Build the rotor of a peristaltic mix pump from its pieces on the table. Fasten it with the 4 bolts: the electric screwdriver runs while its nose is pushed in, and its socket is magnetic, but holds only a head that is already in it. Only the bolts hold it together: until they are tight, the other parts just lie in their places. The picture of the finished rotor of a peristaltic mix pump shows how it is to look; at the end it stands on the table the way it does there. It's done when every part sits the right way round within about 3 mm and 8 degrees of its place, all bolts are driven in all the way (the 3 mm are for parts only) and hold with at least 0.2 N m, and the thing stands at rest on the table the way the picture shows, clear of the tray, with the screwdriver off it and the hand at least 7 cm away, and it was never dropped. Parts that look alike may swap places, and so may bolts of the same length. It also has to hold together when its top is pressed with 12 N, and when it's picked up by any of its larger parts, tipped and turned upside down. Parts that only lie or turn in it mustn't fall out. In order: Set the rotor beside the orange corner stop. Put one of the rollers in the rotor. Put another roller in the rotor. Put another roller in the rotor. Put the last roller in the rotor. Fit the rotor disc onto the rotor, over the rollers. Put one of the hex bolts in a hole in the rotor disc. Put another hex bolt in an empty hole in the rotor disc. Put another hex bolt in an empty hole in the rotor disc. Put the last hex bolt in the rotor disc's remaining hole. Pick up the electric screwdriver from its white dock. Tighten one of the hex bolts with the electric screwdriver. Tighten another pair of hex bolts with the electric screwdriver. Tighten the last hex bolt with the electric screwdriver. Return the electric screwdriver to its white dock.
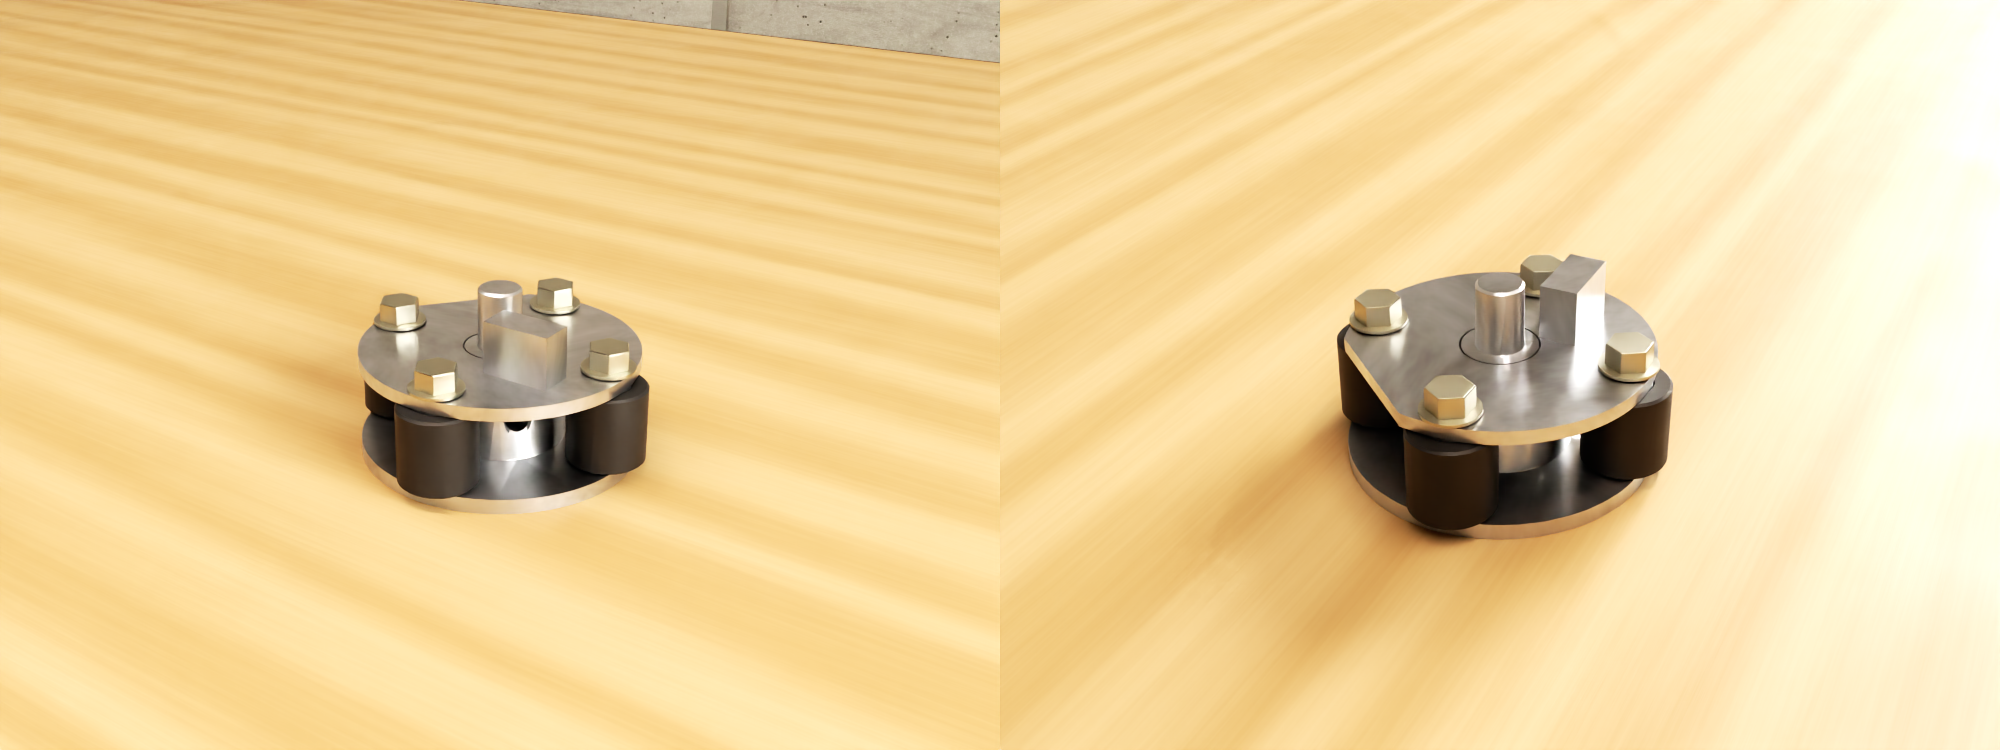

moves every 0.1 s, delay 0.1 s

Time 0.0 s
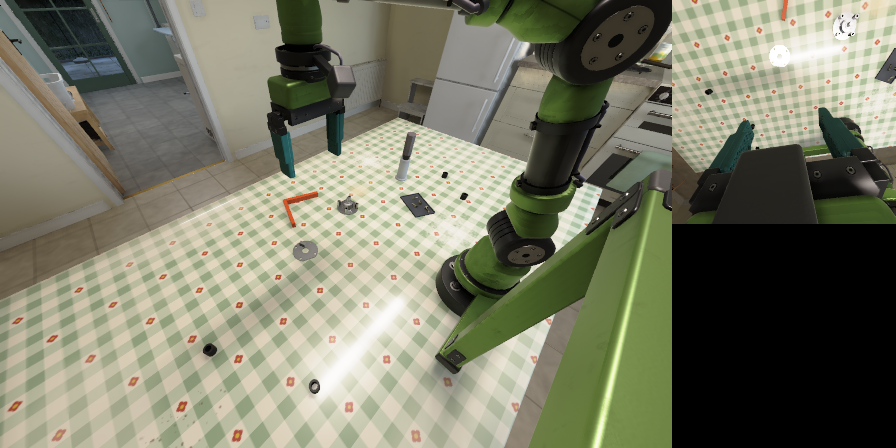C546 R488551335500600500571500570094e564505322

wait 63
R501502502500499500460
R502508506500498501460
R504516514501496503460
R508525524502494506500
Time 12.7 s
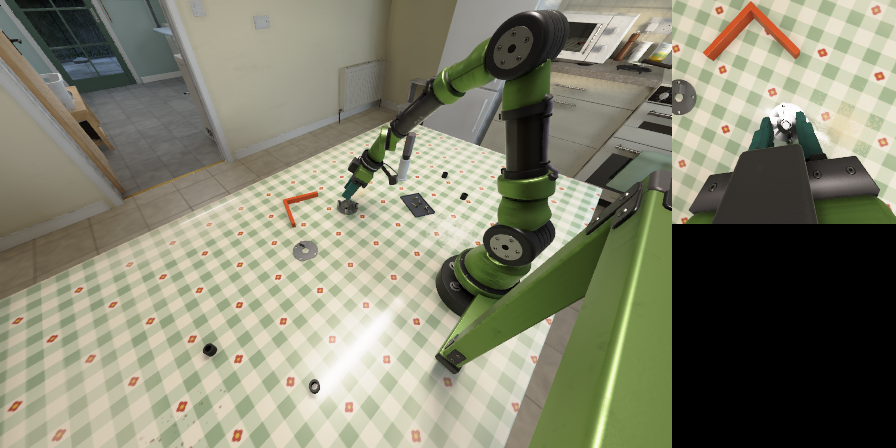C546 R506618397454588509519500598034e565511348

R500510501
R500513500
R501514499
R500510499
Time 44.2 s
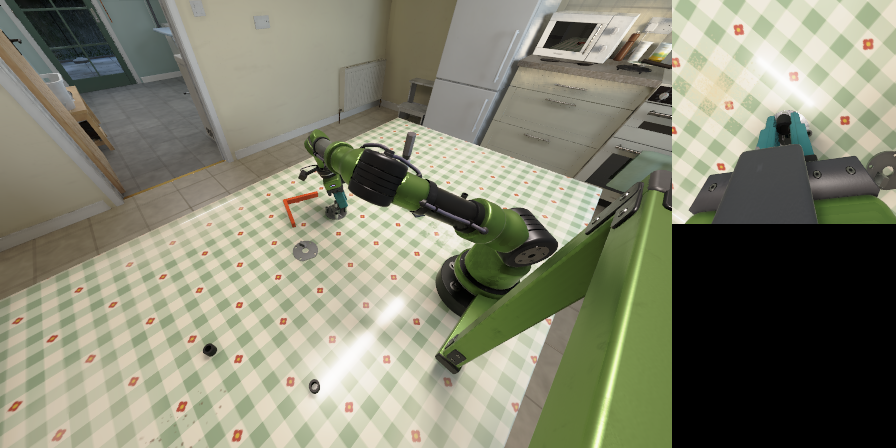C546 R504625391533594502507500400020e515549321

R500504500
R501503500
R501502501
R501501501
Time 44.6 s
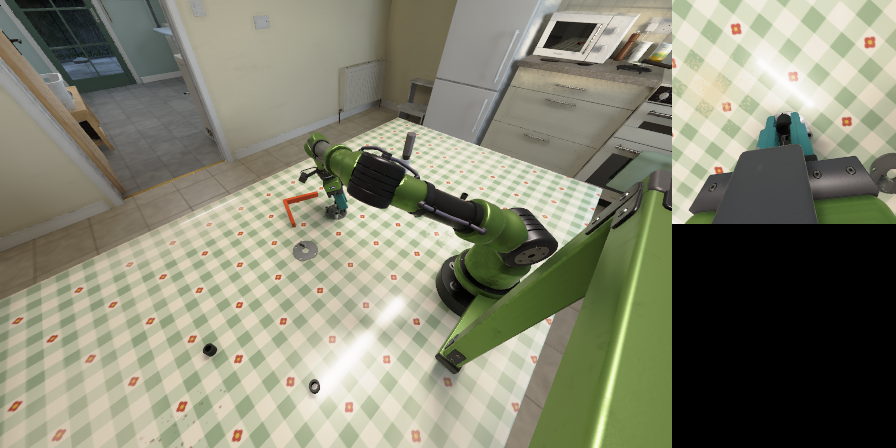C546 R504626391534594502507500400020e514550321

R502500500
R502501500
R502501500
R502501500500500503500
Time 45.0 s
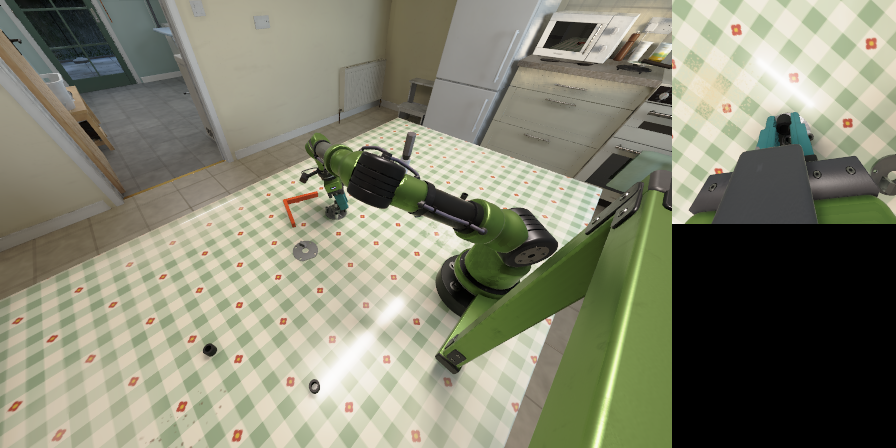C546 R505626391533594502507500400020e514550321

R502501500500500509500
R501501500500500513500
R501502500499500514500
R500503500499500515500e508486500
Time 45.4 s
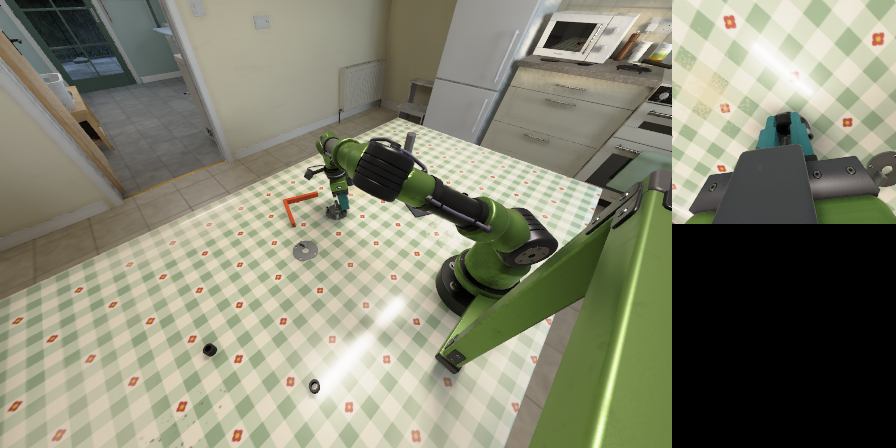C546 R505627391517599501507500400020e517544320

R500503500499500515500
R500504500500500510500
R500505500500500505500
R500506500
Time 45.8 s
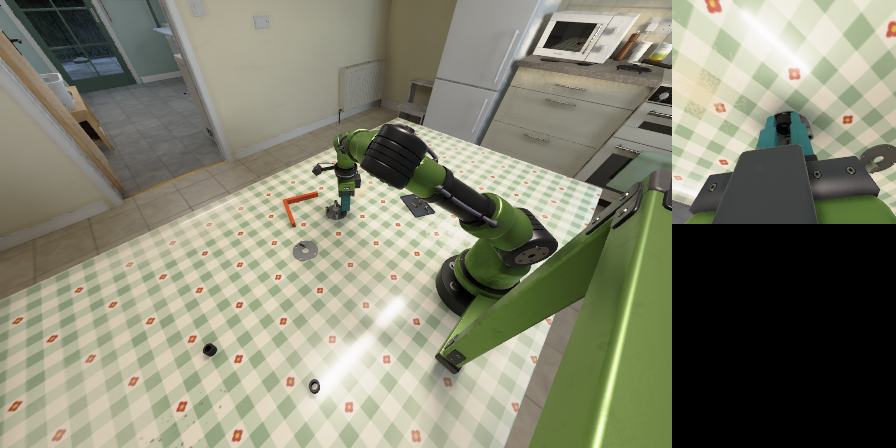C546 R505629391501600500507500400020e519540321

R500506500
R501506500
R501505500
R500504500
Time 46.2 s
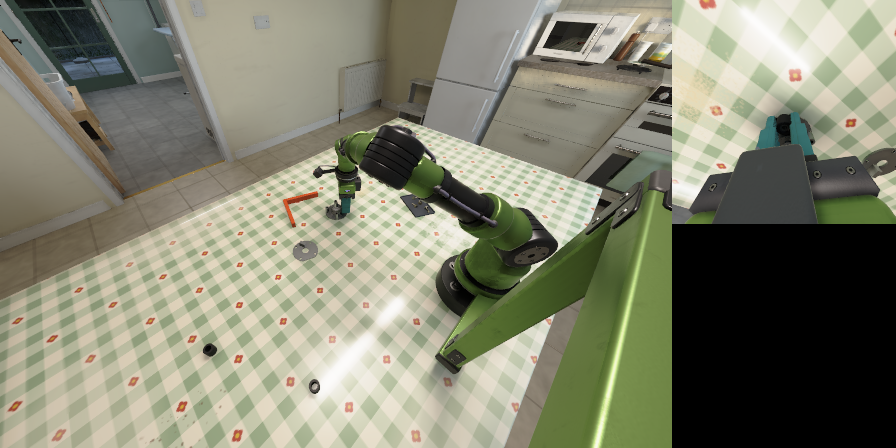C546 R505631391501600500507500400020e519541321

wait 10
R500501500
R500497500
R500492500
R501488500
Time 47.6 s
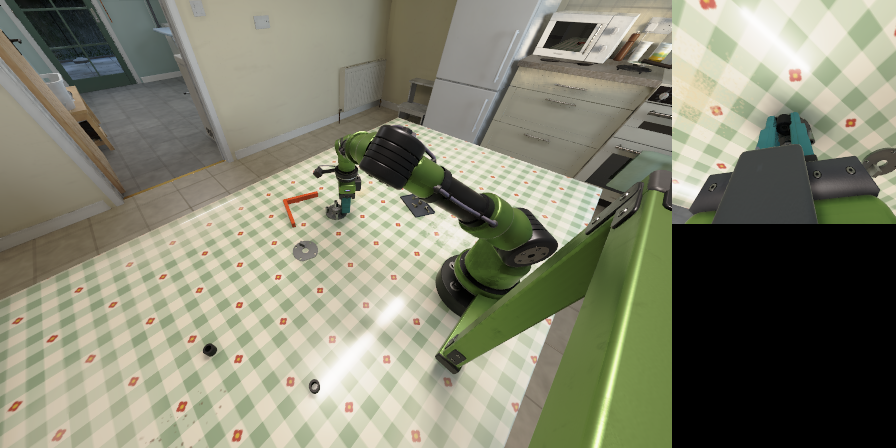C546 R505629391501600500507500400020e519540321

R501488500500500499500
R500489499500500497500
R498489499500500494500
R497489500501500489500
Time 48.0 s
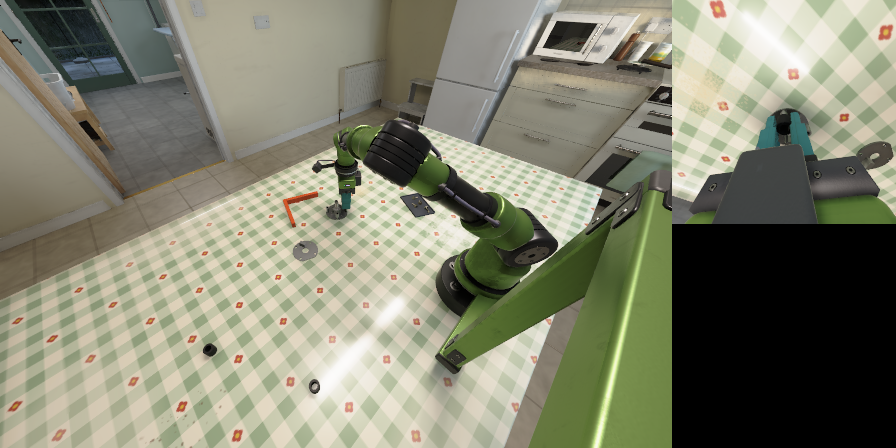C546 R505624391505600500507500400020e520539320

R498490500501500486500
R498490500500500486500
R498490500500500487500
R498493500501500490500
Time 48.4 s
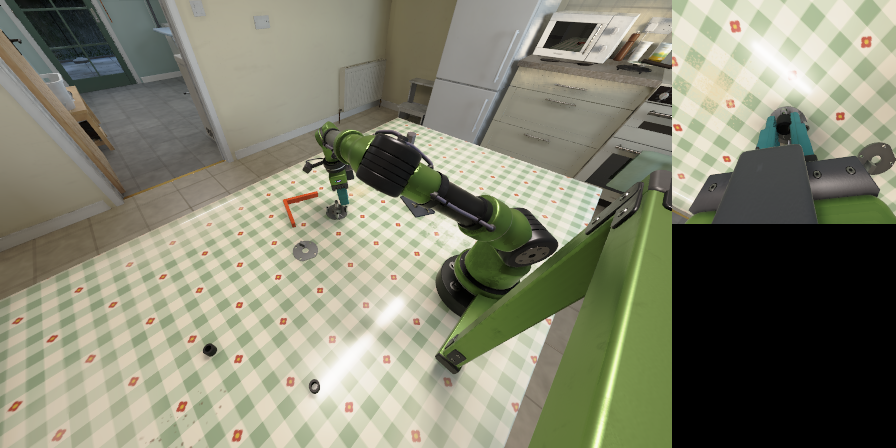C546 R504620391526597502507500400020e517544320

R499496500501500493500
R500499500500500495500
R500504501
R500511501
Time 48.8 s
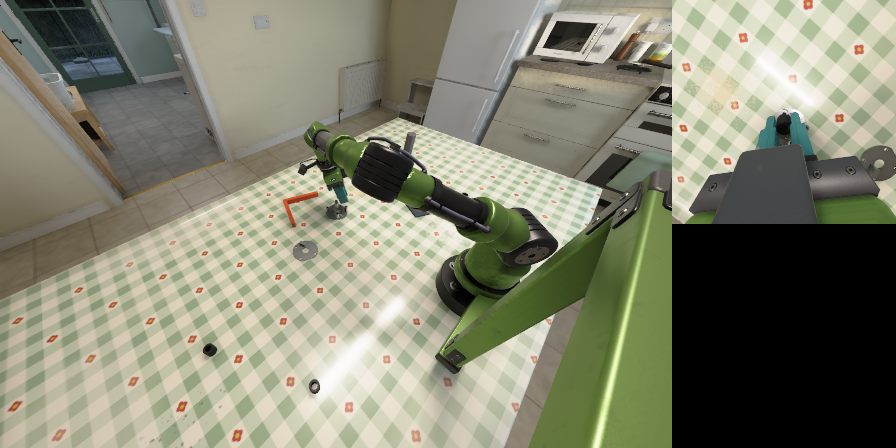C546 R504619391533594502507500400020e516547320

R499513500
R499510500
R499506501
R500503501
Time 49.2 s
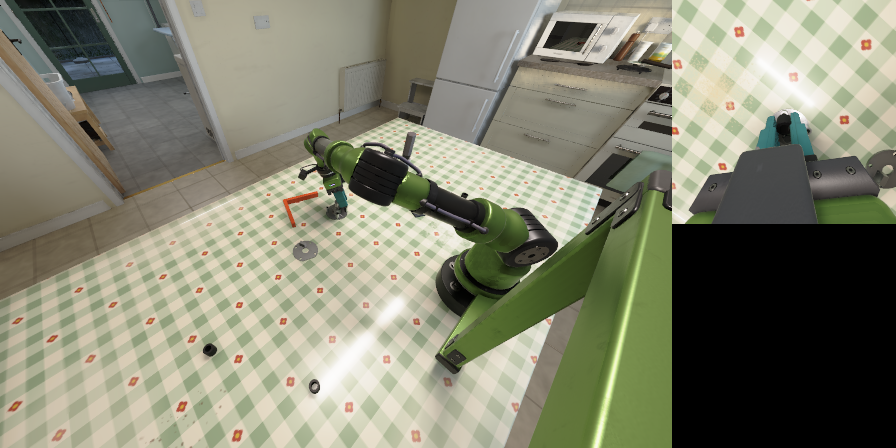C546 R504624391533594502507500400020e515549321

hold
hold
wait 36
R500501500500499499500
R502503499
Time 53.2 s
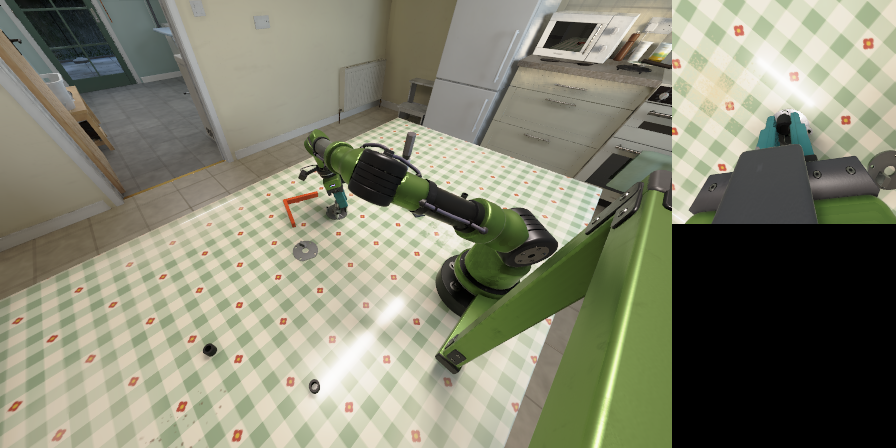C546 R504624391533594502507500400020e515549321

R503504499500499499500
R502504499
R500503500
R501502500
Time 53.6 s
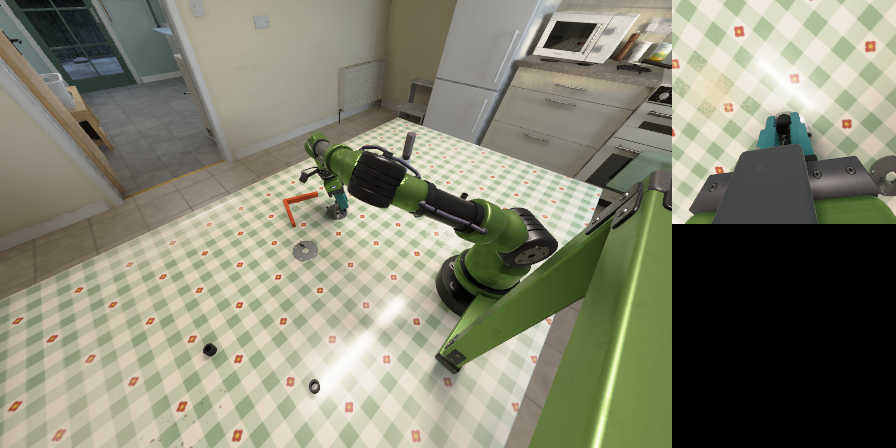C546 R505626391534594503508500400020e514550321

hold
R502501500
R502501500
R502501500
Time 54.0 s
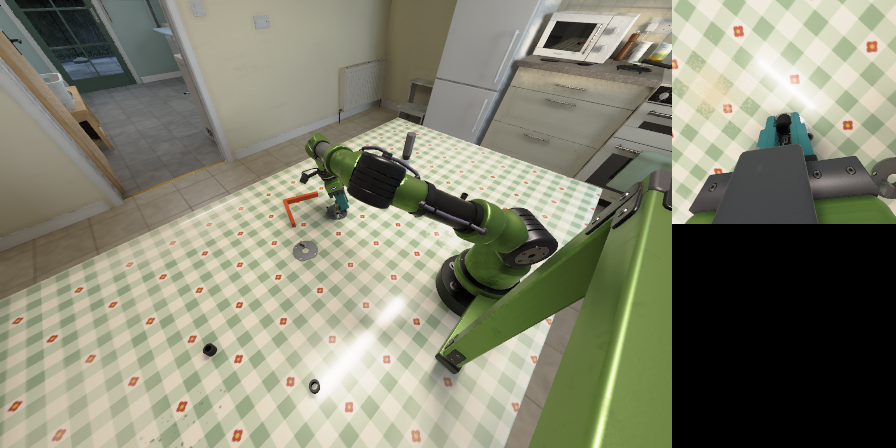C546 R505626391534594503508500400020e514550320

R502501500500500501500
R501501500500500506500
R501502500499500511500
R500502500499500514500
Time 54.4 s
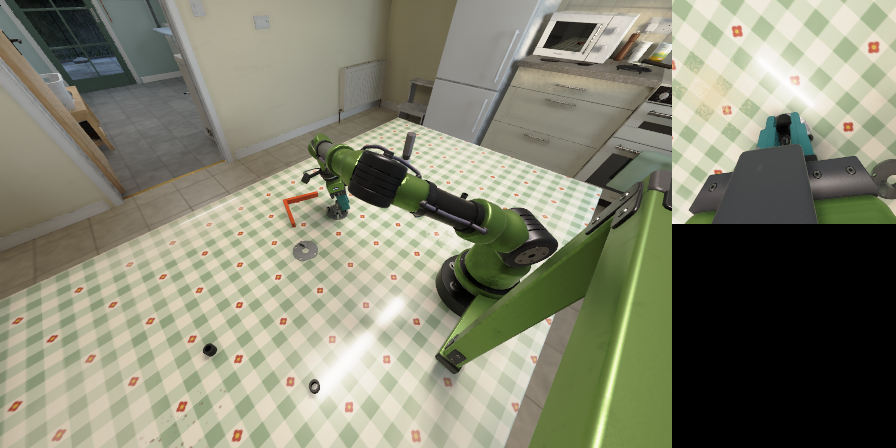C546 R506627391528596503508500400020e516547320

R500502499499500515500
R500503499499500515500
R500503499499500513500
R500504500499500507500
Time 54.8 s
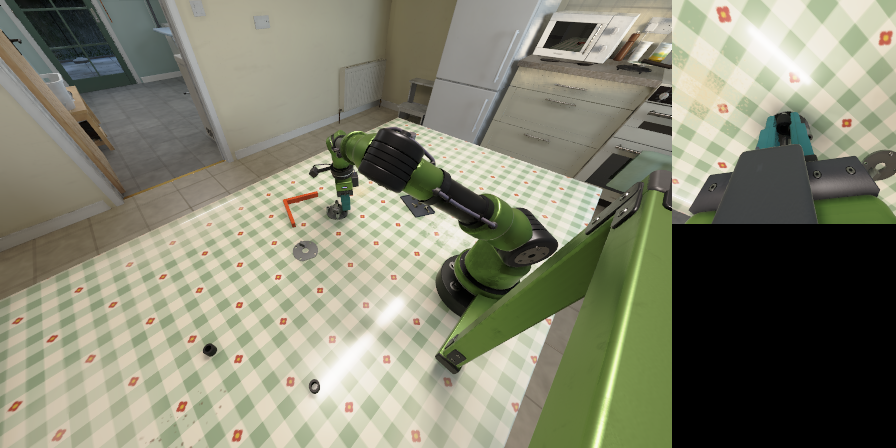C546 R506628391506600501508500400020e520539321

R500505500500500502500e498503501
R500506501
R500506501
R500505500
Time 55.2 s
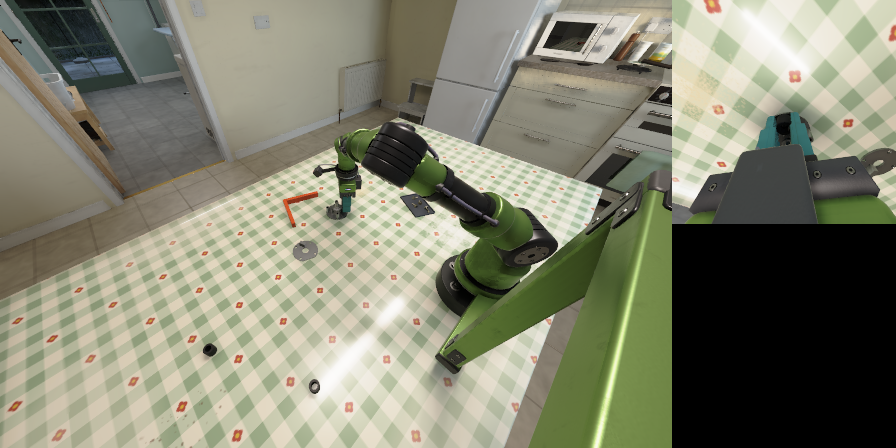C546 R506630391502600500508500400020e519540321

R500504500
R500503500
R501503500
hold
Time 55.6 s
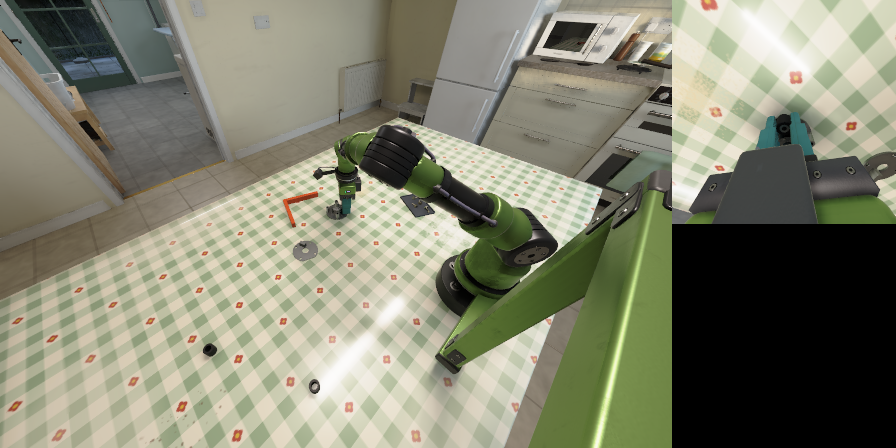C546 R506632391502600500508500400020e519541322

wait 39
R500501500500500500514
R500501500500500500512
hold
hold
